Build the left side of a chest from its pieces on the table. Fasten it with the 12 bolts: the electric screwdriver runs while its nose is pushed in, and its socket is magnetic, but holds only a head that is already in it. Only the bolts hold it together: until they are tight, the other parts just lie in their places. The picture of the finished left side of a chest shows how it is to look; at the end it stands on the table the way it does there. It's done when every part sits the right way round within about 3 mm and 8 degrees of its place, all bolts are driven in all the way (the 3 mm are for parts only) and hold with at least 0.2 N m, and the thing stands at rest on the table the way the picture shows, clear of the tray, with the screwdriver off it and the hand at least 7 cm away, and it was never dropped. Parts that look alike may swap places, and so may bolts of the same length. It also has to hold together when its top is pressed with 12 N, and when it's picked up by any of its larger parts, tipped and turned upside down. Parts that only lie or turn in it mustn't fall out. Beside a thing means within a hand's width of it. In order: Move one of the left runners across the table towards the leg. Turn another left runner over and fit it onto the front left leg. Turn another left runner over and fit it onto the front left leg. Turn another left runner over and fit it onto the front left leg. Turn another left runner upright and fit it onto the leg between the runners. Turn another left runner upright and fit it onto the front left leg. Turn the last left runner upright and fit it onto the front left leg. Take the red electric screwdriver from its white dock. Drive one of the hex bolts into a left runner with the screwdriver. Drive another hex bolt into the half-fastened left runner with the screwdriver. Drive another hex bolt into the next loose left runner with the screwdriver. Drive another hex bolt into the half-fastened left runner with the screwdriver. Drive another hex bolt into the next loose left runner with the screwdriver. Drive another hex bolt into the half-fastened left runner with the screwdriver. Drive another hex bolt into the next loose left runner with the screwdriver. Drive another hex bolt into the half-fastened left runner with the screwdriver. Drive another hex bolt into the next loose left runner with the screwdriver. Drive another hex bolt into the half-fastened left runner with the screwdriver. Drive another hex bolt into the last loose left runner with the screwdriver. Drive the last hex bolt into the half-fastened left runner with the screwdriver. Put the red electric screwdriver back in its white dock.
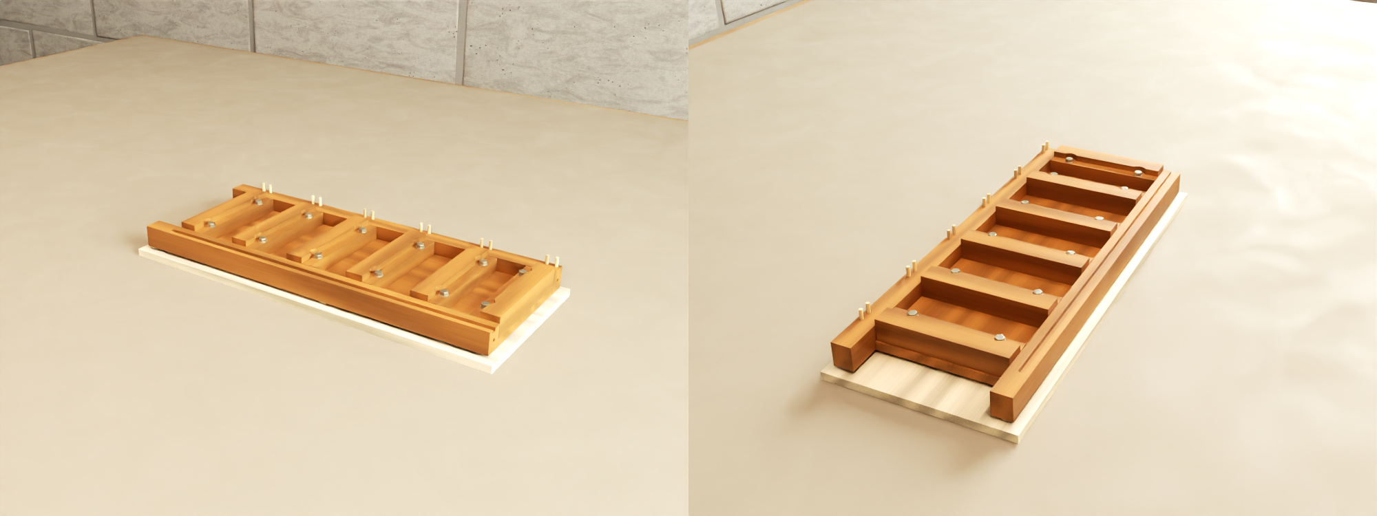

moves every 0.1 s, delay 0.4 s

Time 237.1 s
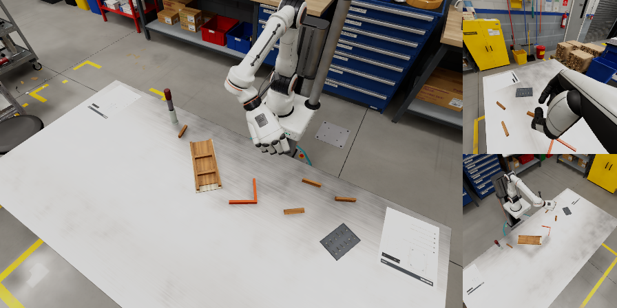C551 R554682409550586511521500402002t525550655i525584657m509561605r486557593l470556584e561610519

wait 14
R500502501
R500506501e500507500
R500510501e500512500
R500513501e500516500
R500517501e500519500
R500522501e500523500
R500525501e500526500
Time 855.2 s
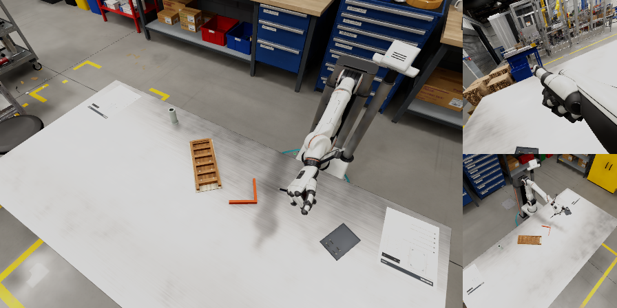C551 R580725356530557423409492458000t592636613i531553586m507551577r483552568l461555587e641684510

R457489529494503499500
R457489528494502498500
R458488528494502498500
R458488528495503498500
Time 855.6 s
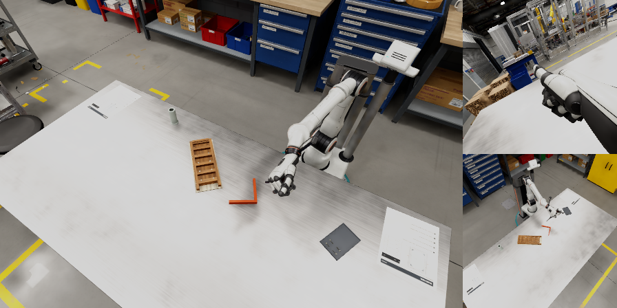C551 R558719370529546416408491463000t591636613i531553586m507551577r483552568l461555587e645683505

R458488529494503498500
R458489529494502498500
R457491529494502498500
R458490529494503498500
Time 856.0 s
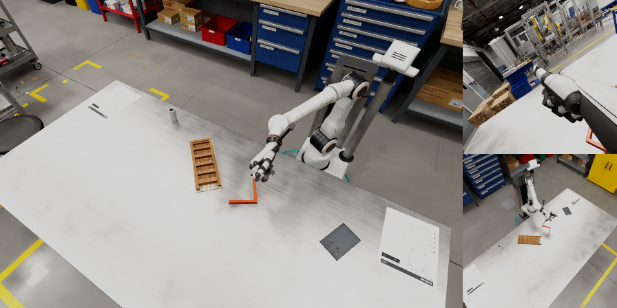C551 R539713383527536411406490467000t591636613i531553586m507551577r483552568l461555587e641682498

R459490530494503498500
R459490530494503499500
R458491528494503499500
R458490528494502498500
